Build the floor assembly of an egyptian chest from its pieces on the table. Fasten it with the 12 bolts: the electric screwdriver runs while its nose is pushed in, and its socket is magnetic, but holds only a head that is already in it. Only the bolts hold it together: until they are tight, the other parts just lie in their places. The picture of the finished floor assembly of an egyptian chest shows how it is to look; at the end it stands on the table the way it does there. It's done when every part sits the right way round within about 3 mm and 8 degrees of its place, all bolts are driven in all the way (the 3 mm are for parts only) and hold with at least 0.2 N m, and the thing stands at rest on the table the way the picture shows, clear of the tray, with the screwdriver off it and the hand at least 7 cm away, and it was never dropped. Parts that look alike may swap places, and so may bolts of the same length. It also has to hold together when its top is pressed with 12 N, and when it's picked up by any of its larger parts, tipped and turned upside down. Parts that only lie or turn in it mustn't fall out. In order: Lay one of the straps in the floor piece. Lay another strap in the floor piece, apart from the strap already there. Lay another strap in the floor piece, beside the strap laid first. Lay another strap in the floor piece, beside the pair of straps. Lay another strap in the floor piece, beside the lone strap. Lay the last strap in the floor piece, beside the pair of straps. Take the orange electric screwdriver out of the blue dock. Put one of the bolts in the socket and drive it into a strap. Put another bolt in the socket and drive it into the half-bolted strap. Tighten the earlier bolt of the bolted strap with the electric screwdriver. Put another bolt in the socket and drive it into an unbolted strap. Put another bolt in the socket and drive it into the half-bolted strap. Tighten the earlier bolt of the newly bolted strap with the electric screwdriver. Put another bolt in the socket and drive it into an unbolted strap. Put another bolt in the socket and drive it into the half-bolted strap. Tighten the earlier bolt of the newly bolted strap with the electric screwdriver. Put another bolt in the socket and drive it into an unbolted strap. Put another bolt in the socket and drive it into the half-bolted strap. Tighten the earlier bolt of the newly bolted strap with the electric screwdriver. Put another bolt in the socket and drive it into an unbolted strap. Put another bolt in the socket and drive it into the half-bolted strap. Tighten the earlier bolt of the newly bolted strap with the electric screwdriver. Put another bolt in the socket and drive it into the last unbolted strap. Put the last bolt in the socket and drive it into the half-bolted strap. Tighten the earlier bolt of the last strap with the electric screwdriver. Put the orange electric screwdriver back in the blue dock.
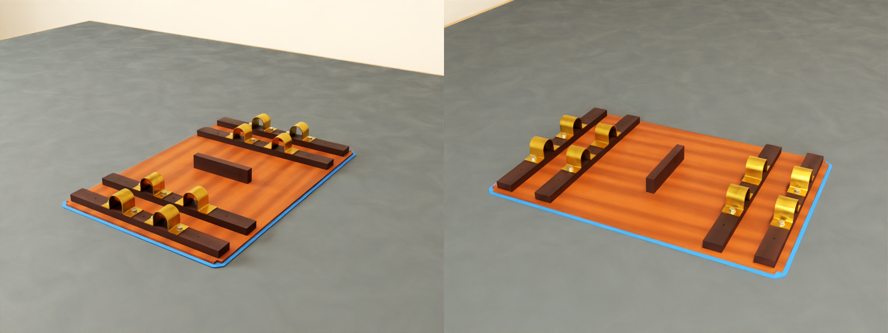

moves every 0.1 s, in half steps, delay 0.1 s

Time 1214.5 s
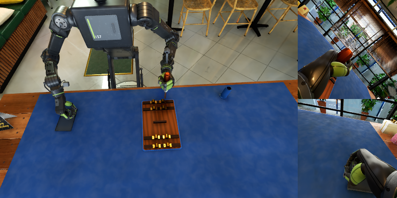C557 R389695348552585489479501402000t518539606i520552608m506545564r490542557l478541552e333671443 L506645358429495430430512570000t535436602i520463568m506464568r491468564l478470561e541667480

R579466467490494449500t501504498 L459436442
R579468467490494446500 L453436439500502500500e538492389
R577472468490492446500 L448440442e523494385
R577472468491492447500 L442440445500500500500e507496383
